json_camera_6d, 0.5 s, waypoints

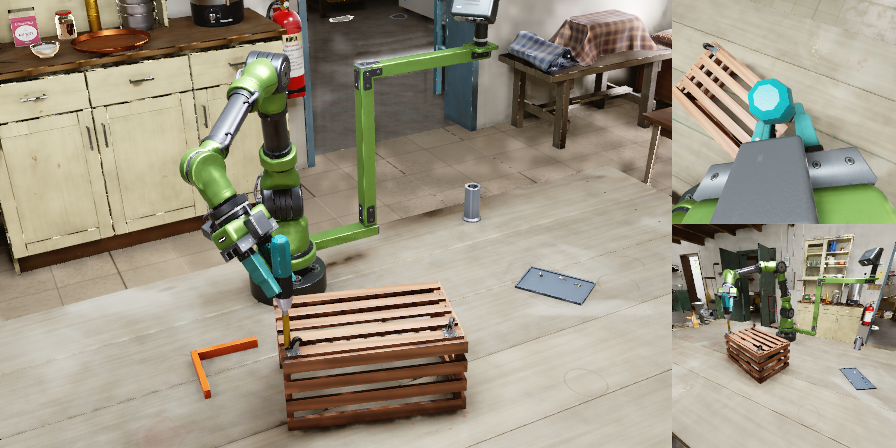R -92 94 1355, 55 83 6, -54 41 -74, 29. Camera 981, -4 -89 -46
{"arm": {"position": [-0.092, 0.094, 1.355], "rotation": [0.639, -0.374, -0.672, -0.539, 0.406, -0.738], "gripper": 0.029}}

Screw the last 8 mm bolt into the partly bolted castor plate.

{"arm": {"position": [-0.092, 0.099, 1.358], "rotation": [0.638, -0.375, -0.672, -0.539, 0.407, -0.738], "gripper": 0.000}}
